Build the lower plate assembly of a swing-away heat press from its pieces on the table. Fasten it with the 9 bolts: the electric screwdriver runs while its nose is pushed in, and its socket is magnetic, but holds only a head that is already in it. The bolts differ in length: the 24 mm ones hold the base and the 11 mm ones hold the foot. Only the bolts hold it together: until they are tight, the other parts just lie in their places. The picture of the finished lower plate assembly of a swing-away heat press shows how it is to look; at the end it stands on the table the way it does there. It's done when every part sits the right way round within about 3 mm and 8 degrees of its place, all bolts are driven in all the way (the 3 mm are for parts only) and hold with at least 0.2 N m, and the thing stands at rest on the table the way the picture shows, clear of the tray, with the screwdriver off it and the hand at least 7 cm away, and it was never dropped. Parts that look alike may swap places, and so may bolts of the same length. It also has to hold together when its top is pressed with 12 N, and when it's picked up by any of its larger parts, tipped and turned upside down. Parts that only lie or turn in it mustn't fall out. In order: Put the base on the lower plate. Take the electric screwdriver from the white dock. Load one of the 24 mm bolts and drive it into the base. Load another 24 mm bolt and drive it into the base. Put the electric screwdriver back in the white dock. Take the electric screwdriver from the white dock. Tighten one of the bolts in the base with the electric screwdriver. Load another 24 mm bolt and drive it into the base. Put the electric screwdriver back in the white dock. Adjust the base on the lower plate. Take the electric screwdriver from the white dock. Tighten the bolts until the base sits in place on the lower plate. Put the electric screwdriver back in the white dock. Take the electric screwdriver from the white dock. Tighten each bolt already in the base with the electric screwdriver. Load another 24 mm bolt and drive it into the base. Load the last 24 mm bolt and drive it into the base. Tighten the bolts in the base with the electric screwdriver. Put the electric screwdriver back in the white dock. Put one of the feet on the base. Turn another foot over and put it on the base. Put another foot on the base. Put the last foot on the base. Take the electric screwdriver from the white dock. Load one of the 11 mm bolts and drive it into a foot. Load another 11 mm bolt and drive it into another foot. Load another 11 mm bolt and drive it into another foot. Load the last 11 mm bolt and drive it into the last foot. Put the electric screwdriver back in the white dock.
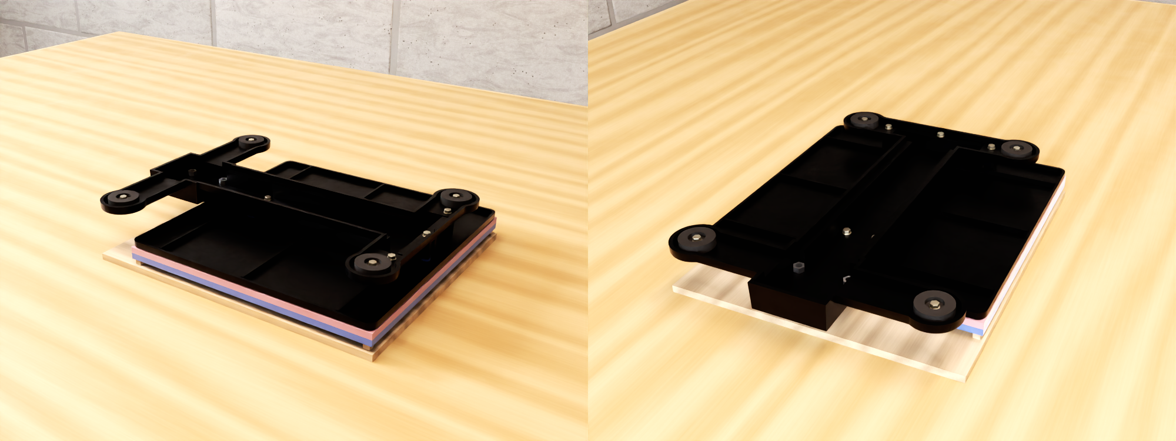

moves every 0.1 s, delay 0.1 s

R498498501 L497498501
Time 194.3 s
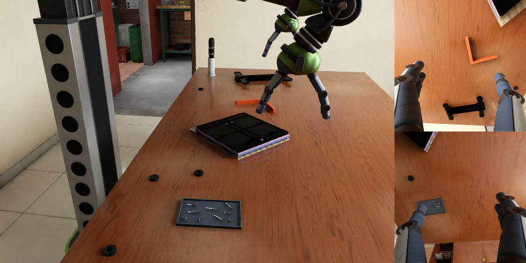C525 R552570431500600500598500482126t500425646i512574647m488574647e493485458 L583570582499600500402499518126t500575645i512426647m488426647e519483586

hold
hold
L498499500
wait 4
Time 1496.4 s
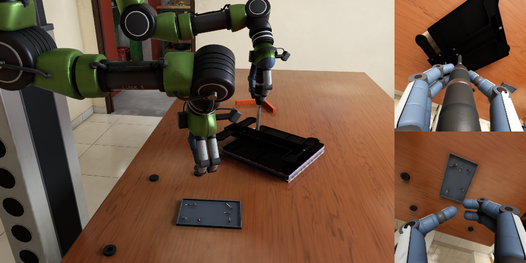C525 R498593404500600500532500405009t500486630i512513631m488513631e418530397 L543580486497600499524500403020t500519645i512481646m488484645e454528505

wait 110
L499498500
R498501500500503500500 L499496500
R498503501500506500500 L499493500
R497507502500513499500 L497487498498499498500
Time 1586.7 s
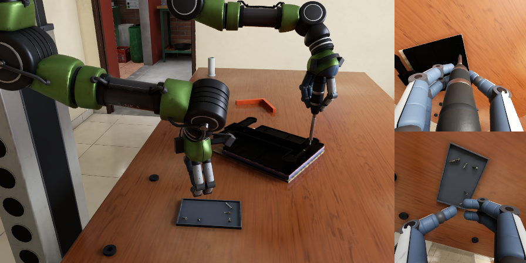C525 R496607405500600500533500406010t500486630i512513631m488513631e418530397 L581584473497600499548500412020t500519645i512481645m488484645e489514499

L498506500
L498506500
L498506500
L498507500
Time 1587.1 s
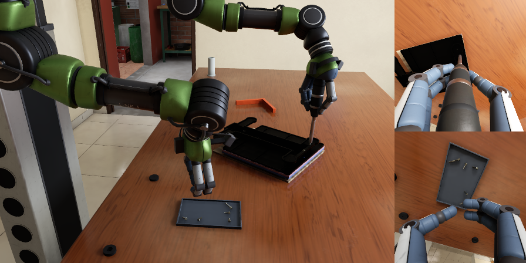C525 R496607405500600500533500406010t500486630i512513631m488513631e418530397 L581585473497600499548500412019t500519645i512481645m488484645e490513499

L498505500
hold
hold
hold
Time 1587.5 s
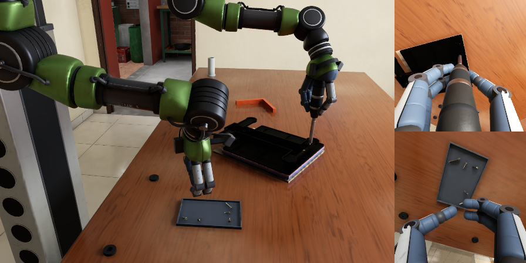C525 R496607405500600500533500406010t500486630i512513631m488513631e418530397 L581586473498600499548500412019t500519645i512481645m488484645e490513499

L497504500
hold
hold
hold
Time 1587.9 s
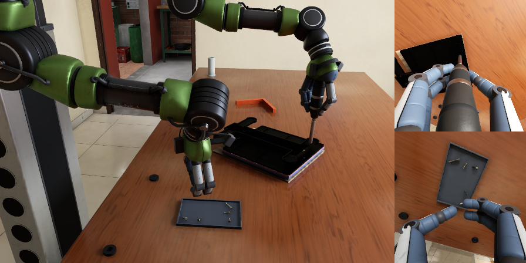C525 R496607405500600500533500406010t500486630i512513631m488513631e418530397 L581586473498600499548500412019t500519645i512481645m488484645e490513499

hold
L498504501
hold
hold
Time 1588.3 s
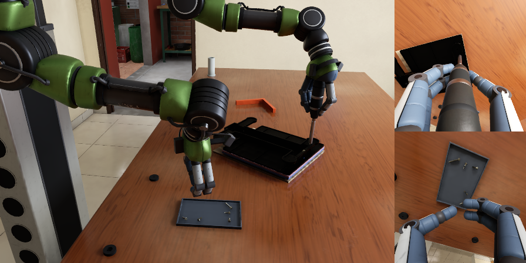C525 R496607405500600500533500406010t500486630i512513631m488513631e418530397 L581587473498600499548500412019t500519645i512481645m488484645e490513499

hold
L497504500
hold
hold
